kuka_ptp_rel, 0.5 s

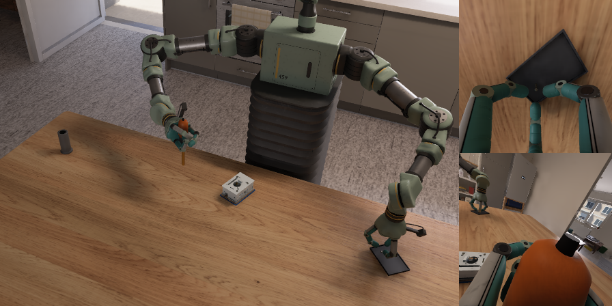R joints 71 72 -105 108 43 38 105, 516 -234 219, 62 79 3, 78 -61 -14, 0, tips 0 0 136, -16 -16 79, 1 -1 85. L joints 80 56 -103 74 -113 80 25, 520 451 21, 0 0 -100, 87 49 0, 26, tips 0 22 133, 18 -11 133, -18 -10 133. Torso joints 346. Base. Camera 1637 313 1158, -74 -27 -61, -37 93 4

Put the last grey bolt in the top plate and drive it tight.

R: GRIP(2.2)
R: SET_index({index_x 0.0, index_y -1.0, index_z 0.5})
L: PTP_REL {A1 -0.11, A2 -0.28, A3 0.10, A4 -0.55, A5 0.10, A6 0.02, A7 0.21}
L: GRIP(19.9)
L: SET_thumb({thumb_x 0.0, thumb_y -5.9, thumb_z 0.0})
L: SET_index({index_x -4.6, index_y 3.7, index_z 0.0})
L: SET_middle({middle_x 4.1, middle_y 2.1, middle_z 0.1})
